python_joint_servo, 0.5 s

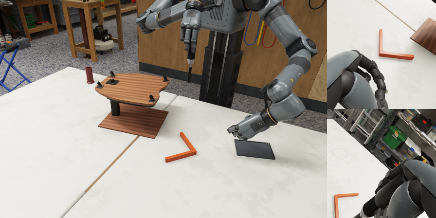R joints 59 13 -57 113 24 -97 63, 480 158 1137, 9 6 -99, 92 39 11, 19, tips 10 28 123, 25 65 123, 6 63 124, -14 43 57. L joints 3 54 -5 83 94 -74 -1, 464 381 865, -41 -60 -68, -91 22 35, 0, tips 17 -40 107, 24 -51 109, 6 -44 66, -13 -42 59. Torso joints 739. Base. Camera 1197 638 1406, -64 -55 -54, -66 75 2
right.servo_j([1.032, 0.230, -0.990, 1.980, 0.420, -1.695, 1.107])
right.gripper.move(0.019)
right.move_thumb(0.010, 0.028, 0.123)
right.move_index(0.025, 0.065, 0.123)
right.move_middle(0.006, 0.063, 0.124)
right.move_ring(-0.014, 0.043, 0.057)
left.servo_j([0.056, 0.943, -0.094, 1.455, 1.649, -1.290, -0.021])
left.gripper.move(0.000)
left.move_thumb(0.017, -0.040, 0.107)
left.move_index(0.024, -0.051, 0.109)
left.move_middle(0.006, -0.044, 0.066)
left.move_ring(-0.013, -0.042, 0.059)
torso.move(0.739)
base.move(0.000, 0.000, 0.000)

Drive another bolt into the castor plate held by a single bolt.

right.servo_j([1.033, 0.229, -0.989, 1.983, 0.421, -1.698, 1.107])
right.gripper.move(0.004)
right.move_thumb(0.018, 0.063, 0.107)
right.move_index(0.024, 0.052, 0.119)
right.move_middle(0.006, 0.046, 0.115)
right.move_ring(-0.013, 0.043, 0.057)
left.servo_j([0.176, 0.839, -0.130, 1.473, 1.795, -1.414, 0.296])
left.move_thumb(0.018, -0.042, 0.107)
left.move_index(0.024, -0.048, 0.106)
